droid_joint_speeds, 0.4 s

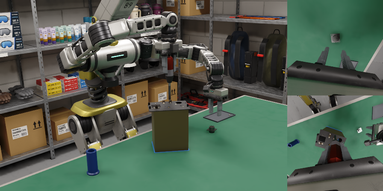R joints 118 3 -91 79 -63 95 -98, 395 58 1091, 0 0 -100, 8 100 0, 33. L joints 76 56 -82 96 -98 87 -55, 463 290 855, 1 0 -100, -100 8 -1, 40. Torso joints 371. Base. Camera 1397 -947 1420, -73 62 -30, 66 75 -4

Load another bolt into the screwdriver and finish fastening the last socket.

[-0.01, 0.00, -0.01, -0.02, -0.01, 0.00, -0.02, 0.79, 0.00, 0.00, 0.00, 0.00, 0.00, 0.00, 0.00, 0.64, 0.000, 0.000, 0.000, 0.000]
